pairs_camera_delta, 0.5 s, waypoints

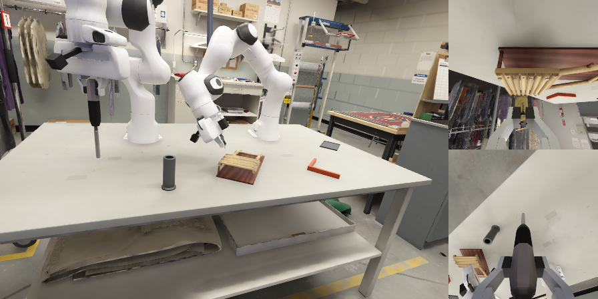R -338 -154 625, -10 94 34, -95 -18 24, 27. L -7 -24 919, 48 87 13, 28 -29 91, 6. Camera 406, 10 -94 -33

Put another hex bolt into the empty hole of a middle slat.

R: position x=+0 y=-1 z=-1 grip=-27 | L: position x=-1 y=+11 z=+4 rotation rx=+0.1 ry=-1.0 rz=-0.3 grip=-3
